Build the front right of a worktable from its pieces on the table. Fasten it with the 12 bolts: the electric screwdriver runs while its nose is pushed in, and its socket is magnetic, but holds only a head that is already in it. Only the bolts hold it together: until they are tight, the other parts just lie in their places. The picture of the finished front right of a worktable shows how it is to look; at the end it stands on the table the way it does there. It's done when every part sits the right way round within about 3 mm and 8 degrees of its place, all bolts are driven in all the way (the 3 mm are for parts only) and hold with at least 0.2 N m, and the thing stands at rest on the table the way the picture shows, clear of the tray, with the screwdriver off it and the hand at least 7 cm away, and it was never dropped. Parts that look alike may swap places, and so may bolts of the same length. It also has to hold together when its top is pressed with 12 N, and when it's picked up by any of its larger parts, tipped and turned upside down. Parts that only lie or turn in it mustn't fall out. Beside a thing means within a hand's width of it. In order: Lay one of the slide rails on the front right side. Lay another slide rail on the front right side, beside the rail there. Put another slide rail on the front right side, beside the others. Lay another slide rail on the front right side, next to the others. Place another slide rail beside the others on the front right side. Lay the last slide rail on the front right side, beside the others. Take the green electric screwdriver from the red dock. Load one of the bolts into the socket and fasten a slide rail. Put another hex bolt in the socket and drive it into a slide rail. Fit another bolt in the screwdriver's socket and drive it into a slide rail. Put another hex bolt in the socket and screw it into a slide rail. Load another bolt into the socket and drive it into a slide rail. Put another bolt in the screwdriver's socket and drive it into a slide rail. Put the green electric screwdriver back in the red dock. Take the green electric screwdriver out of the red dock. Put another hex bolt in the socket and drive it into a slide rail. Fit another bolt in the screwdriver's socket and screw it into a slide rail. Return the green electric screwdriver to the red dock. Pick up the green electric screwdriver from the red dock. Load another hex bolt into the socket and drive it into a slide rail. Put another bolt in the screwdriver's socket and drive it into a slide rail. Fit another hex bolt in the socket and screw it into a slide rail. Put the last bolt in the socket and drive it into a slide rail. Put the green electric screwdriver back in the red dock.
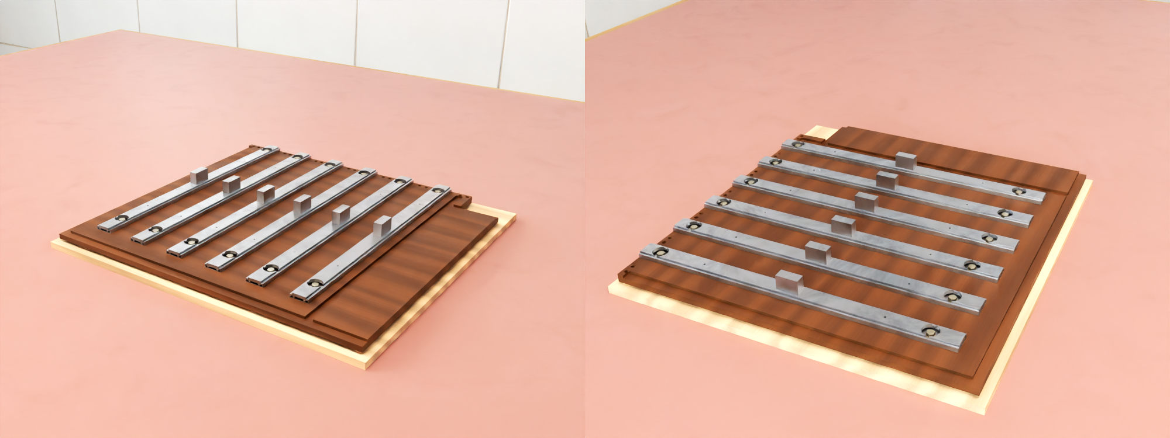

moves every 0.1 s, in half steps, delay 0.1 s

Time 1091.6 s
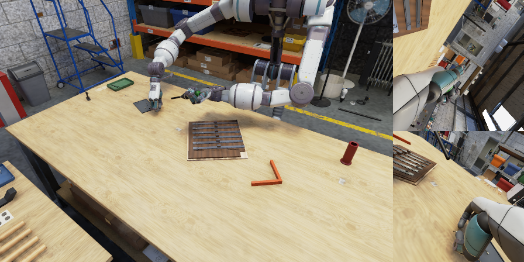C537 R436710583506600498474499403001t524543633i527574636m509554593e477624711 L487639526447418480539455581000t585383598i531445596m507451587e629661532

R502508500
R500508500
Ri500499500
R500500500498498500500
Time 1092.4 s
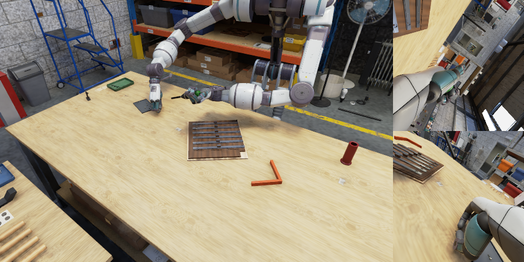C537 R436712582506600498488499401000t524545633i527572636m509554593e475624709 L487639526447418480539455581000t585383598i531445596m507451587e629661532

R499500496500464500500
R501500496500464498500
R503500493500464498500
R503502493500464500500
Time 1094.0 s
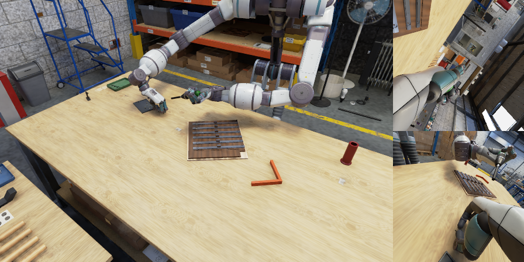C537 R438712578504600504582499443000t524545633i527572636m509554593e469634679 L487639526447418480539455581000t585383598i531445596m507451587e629661532

R506500499502464500500
R506500499502464500500
R505500497502464502500
R508502498502464502500
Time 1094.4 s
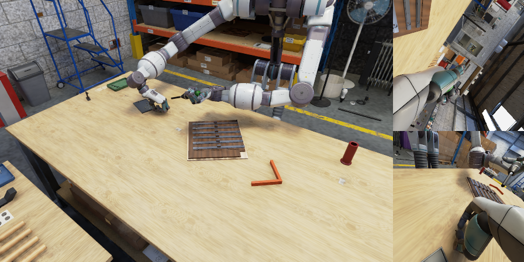C537 R439712578503600505594498467000t524545633i527572636m509554593e467635671 L487639526447418480539455581000t585383598i531445596m507451587e629661532

R506500499500464500500
R506498499500464500500
R506498499502464500500
R506500501502464500500
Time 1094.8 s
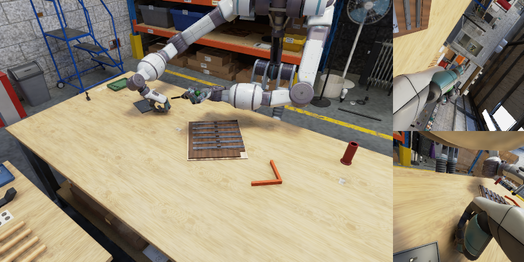C537 R440712577501600505600499493000t524545633i527572636m509554593e466635665 L487639526447418480539455581000t585383598i531445596m507451587e629661532

R504502501502464502500
R504500501500466502500
R504500501500474500500
R502498500502482500500
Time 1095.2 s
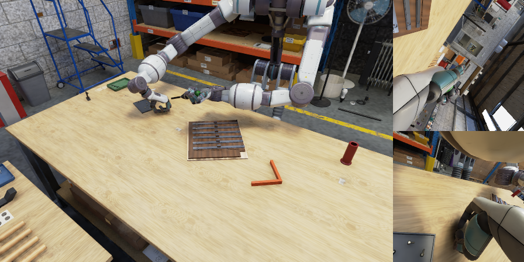C537 R441712578500600505598499519000t524545633i527572636m509554593e466635659 L487639526447418480539455581000t585383598i531445596m507451587e629661532

hold
R502498500t500498500i500501500
R499494496500510500500
R496488493500520500500e497492507
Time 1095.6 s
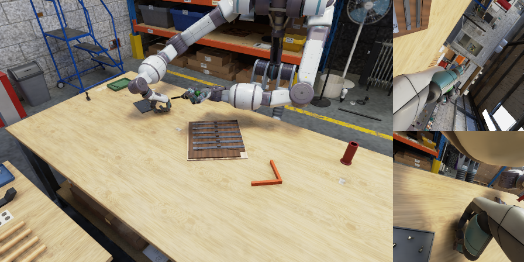C537 R442712577499600506597499524000t524544633i527572636m509554593e466634658 L487639526447418480539455581000t585383598i531445596m507451587e629661532

R492490493500524500500i500501500
R492494493500524500500
R497498497500516500500
R498498498
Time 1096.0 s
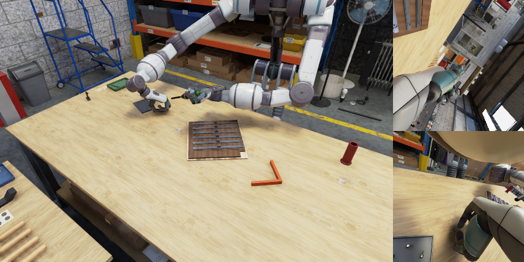C537 R440710576501600507600499507001t524543633i527573636m509554593e465634659 L487639526446418480539455581000t585383598i531445596m507451587e629661532

R500500500498502500500
hold
hold
hold
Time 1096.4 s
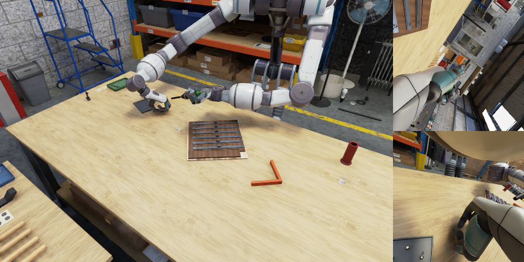C537 R440710576500600506600499506001t524543633i527574636m509554593e465634659 L487639526447418480539455581000t585383598i531445596m507451587e629661532

hold
hold
hold
hold
hold
hold
hold
hold
R500498500
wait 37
R500496500
R500480500
R500462502502502502500
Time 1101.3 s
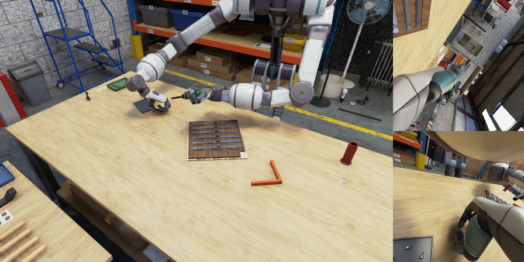C537 R440710576501600506600499506001t524543633i527574636m509554593e465634660 L487639526447418480539455581000t585383598i531445596m507451587e629661532

R501454506510512508500
R502458510518522515500
R499474515523532520500
R495492515528538523500
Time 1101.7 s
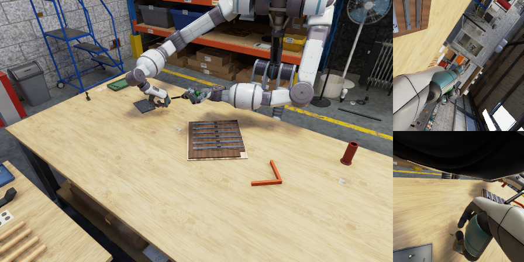C537 R440701577495599513600505497001t524543633i527574636m509554593e463630663 L487639526447418480539455581000t585383598i531445596m507451587e629661532

R497500515528540525500
R499500515526542527500
R500500516524544527500
R500502516523544528500
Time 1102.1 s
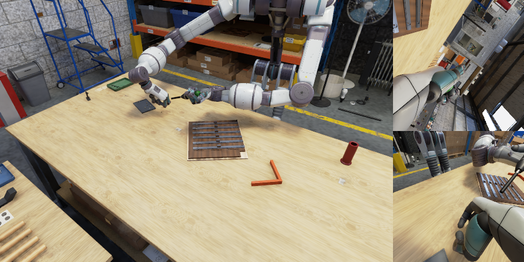C537 R439700581485592536592526472001t524543633i527574636m509554593e463628666 L487639526447418480539455581000t585383598i531445596m507451587e629661532

R499502515521544528500
R499502513517544529500
R498502511515546530500
R498500511513546530500
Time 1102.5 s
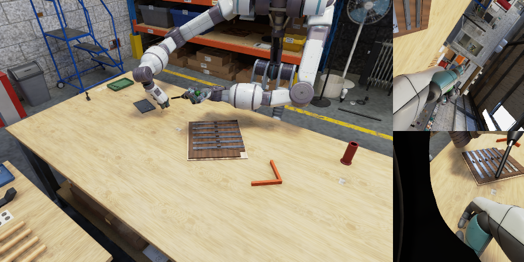C537 R439700586482581556571550450001t524543633i527574636m509554593e462627668 L487639526447418480539455581000t585383598i531445596m507451587e629661532

R499500513511546530500
R500502510507546531500
R500502508505548532500
R499500506501548533500
